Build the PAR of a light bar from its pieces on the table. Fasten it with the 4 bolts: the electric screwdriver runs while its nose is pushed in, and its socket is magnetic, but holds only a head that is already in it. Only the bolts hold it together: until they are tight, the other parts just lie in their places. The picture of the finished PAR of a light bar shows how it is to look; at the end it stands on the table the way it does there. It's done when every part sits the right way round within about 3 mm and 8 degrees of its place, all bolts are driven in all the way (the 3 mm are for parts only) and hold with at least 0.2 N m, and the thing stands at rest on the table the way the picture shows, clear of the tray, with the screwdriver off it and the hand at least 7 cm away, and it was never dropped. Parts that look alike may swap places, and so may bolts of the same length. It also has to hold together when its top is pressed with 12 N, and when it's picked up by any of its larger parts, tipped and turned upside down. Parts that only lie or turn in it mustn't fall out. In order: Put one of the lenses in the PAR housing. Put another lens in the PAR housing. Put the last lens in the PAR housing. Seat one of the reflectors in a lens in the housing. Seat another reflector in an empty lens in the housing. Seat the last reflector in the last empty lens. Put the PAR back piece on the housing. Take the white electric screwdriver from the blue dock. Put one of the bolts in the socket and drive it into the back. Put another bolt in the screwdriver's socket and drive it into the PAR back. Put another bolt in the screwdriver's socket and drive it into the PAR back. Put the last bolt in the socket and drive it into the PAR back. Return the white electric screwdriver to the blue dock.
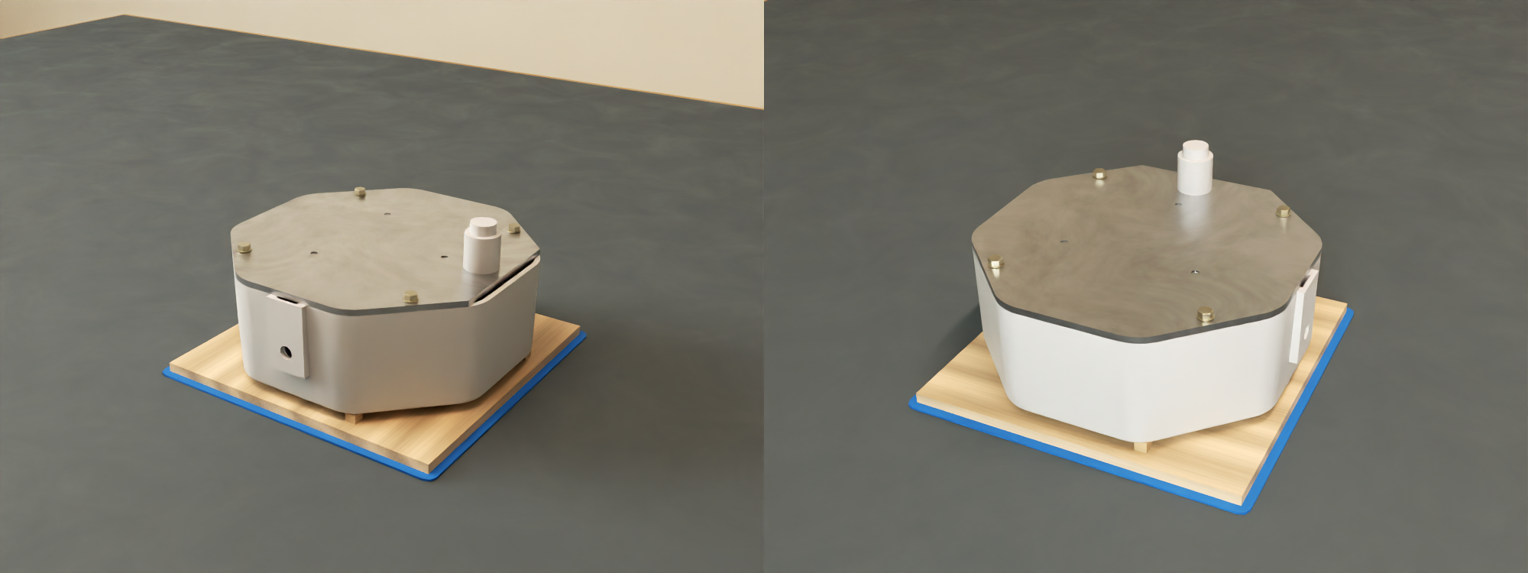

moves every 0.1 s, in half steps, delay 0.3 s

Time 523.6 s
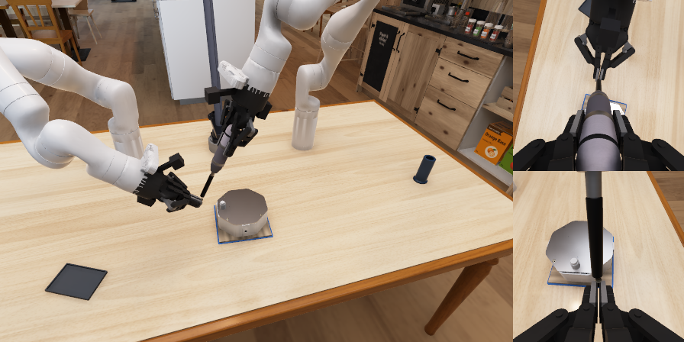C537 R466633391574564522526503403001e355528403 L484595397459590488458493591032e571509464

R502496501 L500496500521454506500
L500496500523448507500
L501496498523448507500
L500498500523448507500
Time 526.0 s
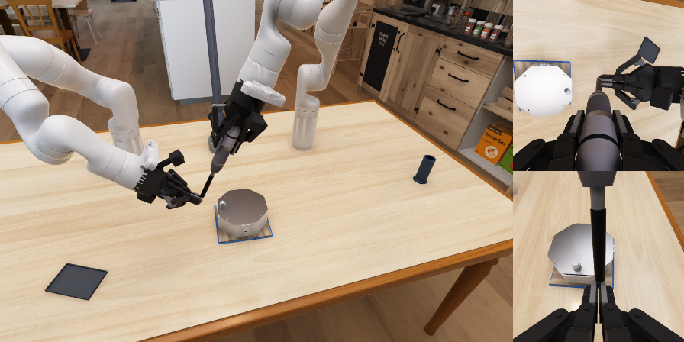C537 R466631392574564521526503403001e356527404 L485595397459591488412458477032e559503472

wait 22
R502498501 L500496500
R502496501 L501494498
R502494501 L501492498494512500500
L500494500486532497500e516504493
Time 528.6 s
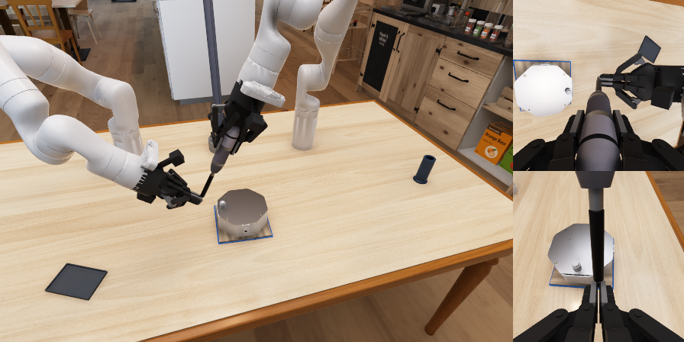C537 R466631392574564521526503403001e356527404 L485595397459591489412458477032e559503472

L500498500478546496500
L500500500476550495500
L500500500476552495500
L500500500476552495500
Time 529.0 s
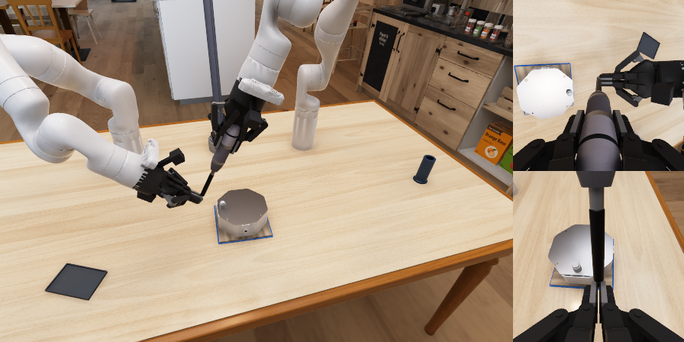C537 R467630392574564521526503403001e356526405 L485594397460591489410458489032e560504471

L500500500476552495500
L500500500476552495500
L500498500476552495500
L500498500476552495500
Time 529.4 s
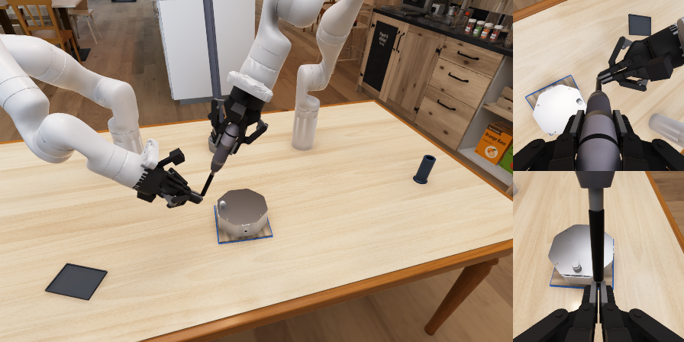C537 R467630392574564521526503403001e356526405 L485594397460591489411464529032e563505470

L500498500476552495500
L501500498476550495500e524514484
L501500498478550496500
L501498498478548496500
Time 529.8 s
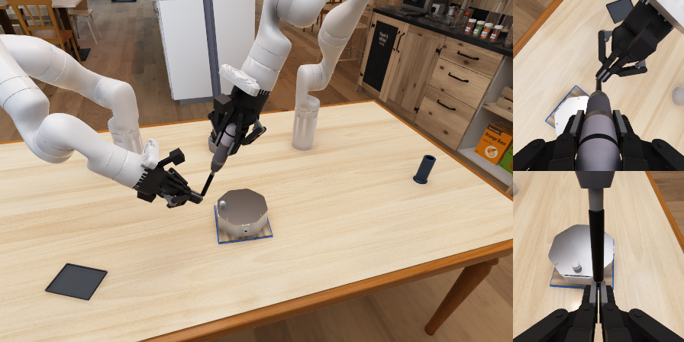C537 R467630392574564521526503403001e356526405 L485594397460591488428477566032e566506468

L500498500484536496500
L498498499
hold
L500498500502494501500
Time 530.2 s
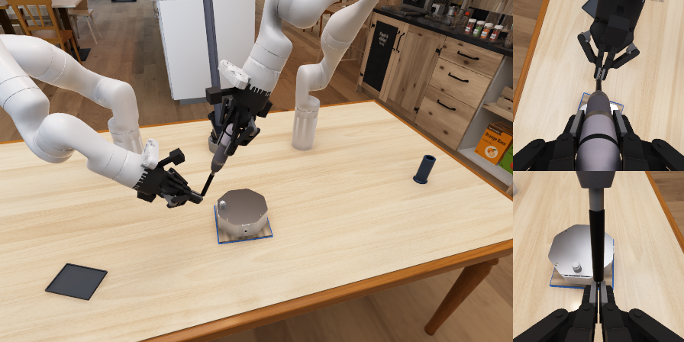C537 R467630392574564521526503403001e356526405 L485594397459590488457492590032e571509465

L500498500501492503500
L500498500501492503500
L500498500502496501500
hold
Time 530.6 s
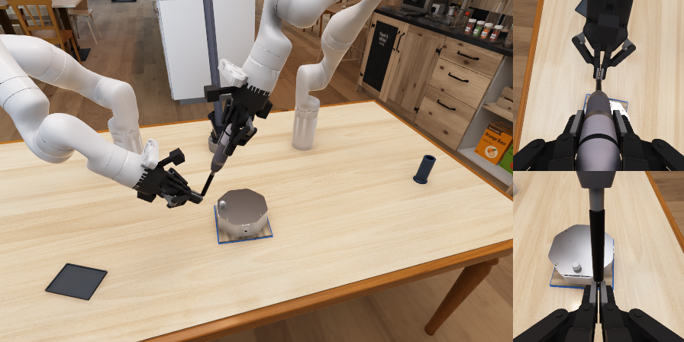C537 R467630392574564521526503403001e356526405 L485594397459591489462494592032e571510464

hold
hold
hold
hold
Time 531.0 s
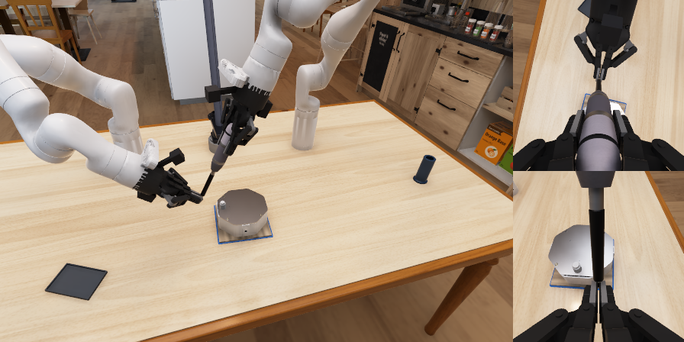C537 R467630392574564521526503403001e356526405 L485594397459591489459493591032e571509464

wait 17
R500502500
R498504499
R496508499
R493510497
R489508496
R485504494
R487500495
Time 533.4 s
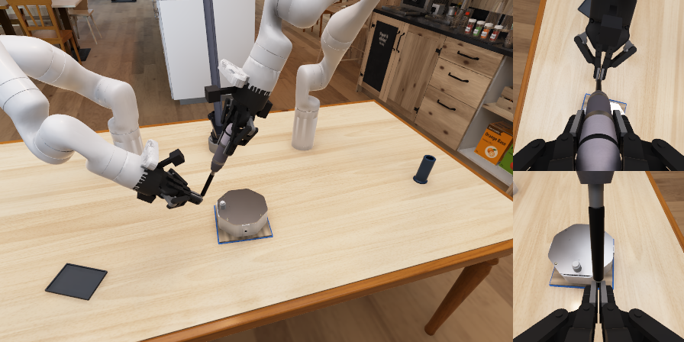C537 R466631392574564521526503403001e356527404 L485594397459591489459493591032e571509464

R491500494
hold
R499500497
hold
